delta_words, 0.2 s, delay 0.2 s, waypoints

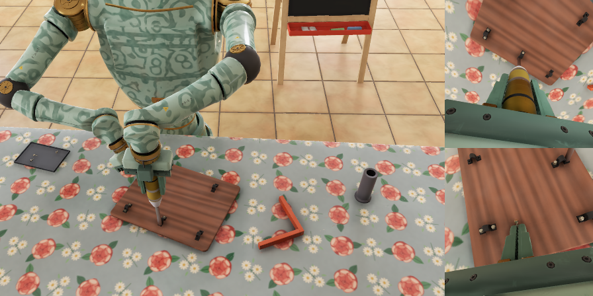R -233 987 857, 53 79 -30, -49 0 -87, 2. L -184 845 698, 0 100 -2, 100 0 -8, 37. Base. Camera 1012, -1 71 71, 100 1 0

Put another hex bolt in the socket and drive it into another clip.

R down 3 tipaway 0 close 2 L down 3 tipaway 0 close 10 B500499500
